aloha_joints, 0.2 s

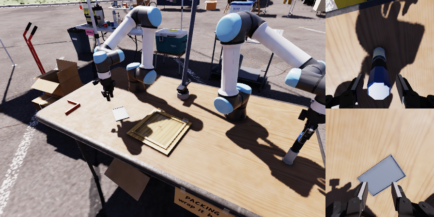R joints -11 -12 131 118 91 63, 433 -359 151, 0 0 -100, -96 -28 0, 41. L joints -67 -9 122 114 89 -169, 342 731 189, 1 0 -100, 98 -22 1, 55. Camera 1122 430 773, -70 -39 -60, -47 88 -3
[-1.164, -0.152, 2.129, 1.984, 1.561, -2.956, 0.65, -0.192, -0.213, 2.280, 2.060, 1.582, 1.094, 0.47]

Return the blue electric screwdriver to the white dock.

[-1.164, -0.182, 2.060, 1.882, 1.561, -2.956, 0.65, -0.192, -0.213, 2.280, 2.060, 1.581, 1.094, 0.47]
